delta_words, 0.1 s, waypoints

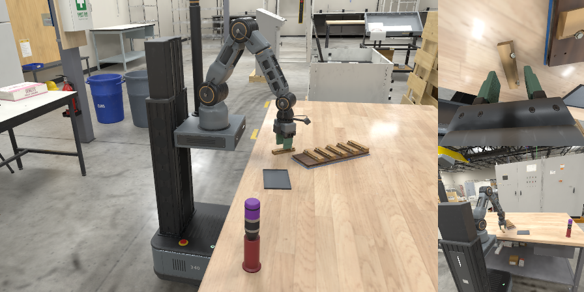R 267 575 1399, 0 100 0, 37 0 -93, 47. Base. Camera 616, -1 38 92, 100 3 0

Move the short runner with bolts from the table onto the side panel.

R down 10 ccw 1 B500500500
